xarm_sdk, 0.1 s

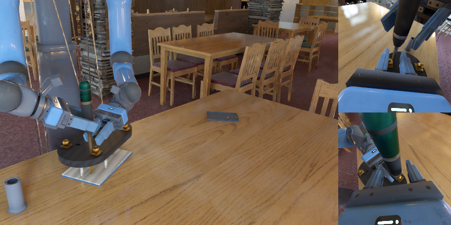R 522 -114 212, 10 88 -47, 99 -14 -6, 62. L 512 -100 151, 45 -82 -36, -86 -50 5, 32. Base. Camera 1291 -403 573, -74 55 -38, 58 81 3
right.set_servo_cartesian([521.7, -113.7, 211.9, -172.7, -61.9, 75.4])
right.set_gripper_position(557)
left.set_servo_cartesian([512.4, -100.3, 150.8, 172.2, -68.8, -52.5])
left.set_gripper_position(286)
base.move(0.0, 0.0, 0.0)

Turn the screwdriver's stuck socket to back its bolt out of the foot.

right.set_servo_cartesian([521.8, -113.6, 211.8, -173.2, -62.4, 75.9])
left.set_servo_cartesian([518.0, -110.8, 147.2, 173.9, -68.5, -54.4])
left.set_gripper_position(259)
